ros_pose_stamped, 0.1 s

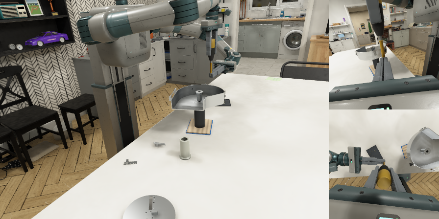R 458 211 327, -1 1 -100, -22 -98 0, 36. L 458 219 200, -17 -97 -15, -98 18 0, 2. Base. Camera 925 -927 563, -52 74 -42, 83 55 -8
right_pose: {position: {x: 0.4576, y: 0.2112, z: 0.3272}, orientation: {x: -0.994, y: 0.110, z: 0.005, w: 0.003}}
right_gripper: {position: 0.0362}
left_pose: {position: {x: 0.4583, y: 0.2194, z: 0.1998}, orientation: {x: 0.487, y: -0.583, z: 0.417, w: 0.499}}
left_gripper: {position: 0.0017}
base: {forward: 0.0000, left: 0.0000, turn_left: 0.000}

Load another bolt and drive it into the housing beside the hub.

right_pose: {position: {x: 0.4578, y: 0.2114, z: 0.3301}, orientation: {x: -0.994, y: 0.110, z: 0.006, w: 0.003}}
right_gripper: {position: 0.0002}
left_pose: {position: {x: 0.4582, y: 0.2193, z: 0.2008}, orientation: {x: 0.487, y: -0.582, z: 0.419, w: 0.500}}
left_gripper: {position: 0.0000}
